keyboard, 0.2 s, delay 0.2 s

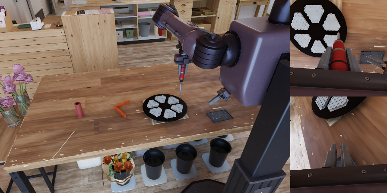R 427 794 1053, -75 64 -15, 17 41 90, 9. L 233 614 1140, 0 100 0, 98 0 20, 29. Base. Camera 1644, -1 58 82, 100 1 0

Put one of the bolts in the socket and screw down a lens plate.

R> d10 f7 s5 k4 e8 l11 L> a35 f10 w25 x29
